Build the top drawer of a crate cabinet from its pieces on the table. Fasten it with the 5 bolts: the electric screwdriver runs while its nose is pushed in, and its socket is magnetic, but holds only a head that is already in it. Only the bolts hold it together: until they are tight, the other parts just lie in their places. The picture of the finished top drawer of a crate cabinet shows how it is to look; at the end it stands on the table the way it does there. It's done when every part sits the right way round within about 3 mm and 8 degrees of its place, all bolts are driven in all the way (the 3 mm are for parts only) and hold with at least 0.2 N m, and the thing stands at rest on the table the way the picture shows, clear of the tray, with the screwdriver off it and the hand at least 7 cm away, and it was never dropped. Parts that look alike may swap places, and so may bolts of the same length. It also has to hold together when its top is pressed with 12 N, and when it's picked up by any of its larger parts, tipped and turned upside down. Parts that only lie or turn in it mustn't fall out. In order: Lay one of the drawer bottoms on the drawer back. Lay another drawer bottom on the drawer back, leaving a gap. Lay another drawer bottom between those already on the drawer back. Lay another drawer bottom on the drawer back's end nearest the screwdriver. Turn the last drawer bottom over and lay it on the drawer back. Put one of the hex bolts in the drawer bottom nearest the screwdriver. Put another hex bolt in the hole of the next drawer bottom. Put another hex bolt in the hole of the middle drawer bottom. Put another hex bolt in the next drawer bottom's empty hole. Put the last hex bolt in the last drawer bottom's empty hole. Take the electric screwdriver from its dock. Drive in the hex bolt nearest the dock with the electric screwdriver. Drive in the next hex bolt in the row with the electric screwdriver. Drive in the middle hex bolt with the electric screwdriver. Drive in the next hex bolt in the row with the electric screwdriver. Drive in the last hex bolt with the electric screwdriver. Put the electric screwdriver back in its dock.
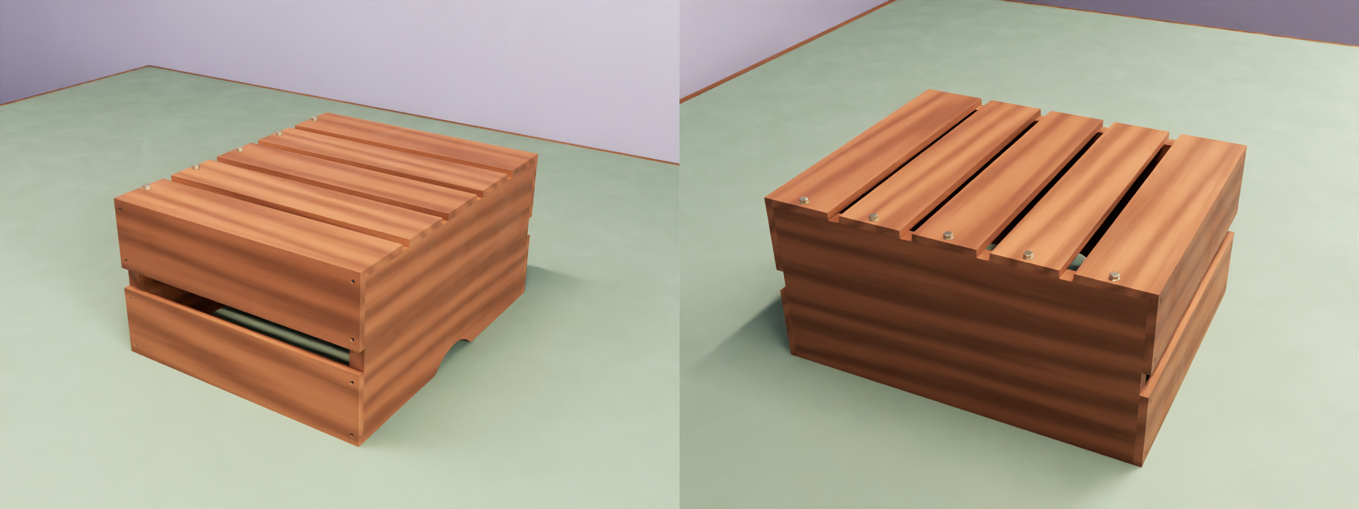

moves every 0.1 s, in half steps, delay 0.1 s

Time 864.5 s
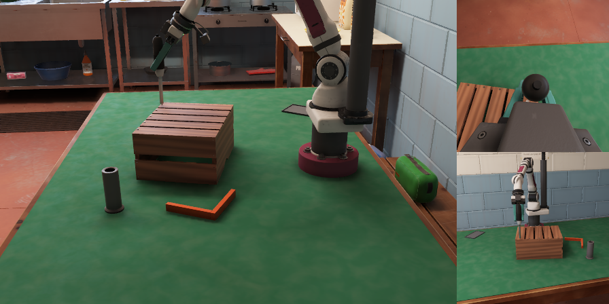C523 R441596633444582508514500599031

hold
hold
hold
hold
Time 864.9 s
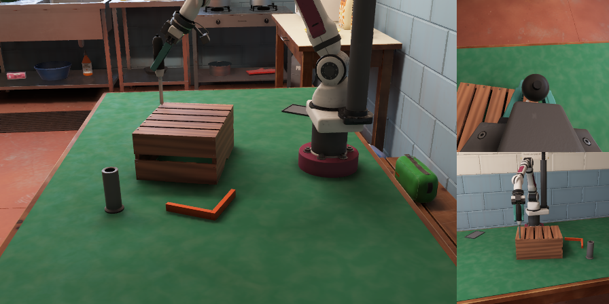C523 R441596633444582508514500599031

R500510500
hold
hold
R498510499
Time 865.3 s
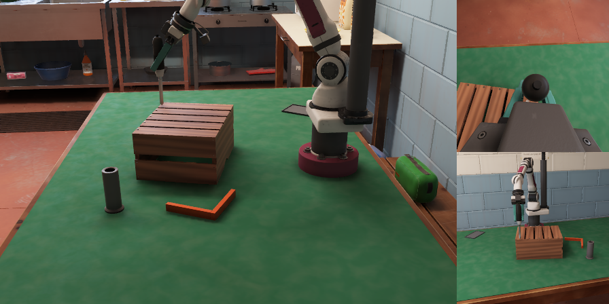C523 R441596633444582508514500599031

hold
hold
hold
hold
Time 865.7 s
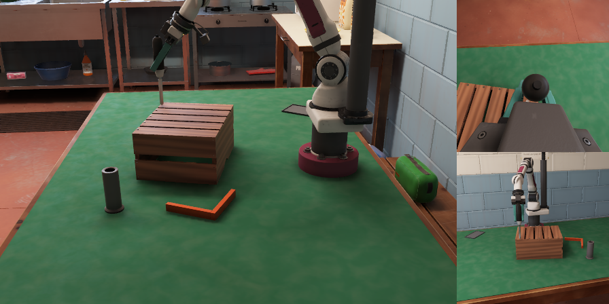C523 R441596633444582508514500599031

R500508500
R500510500
hold
hold
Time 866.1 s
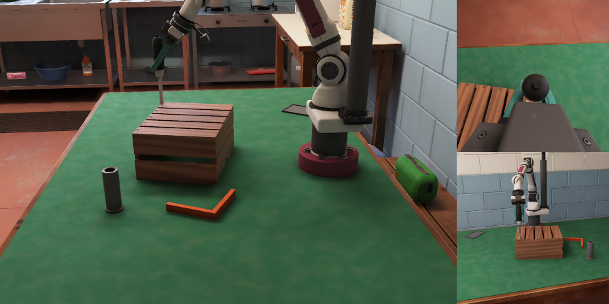C523 R441597633444582508514500599031

hold
hold
hold
R500510500
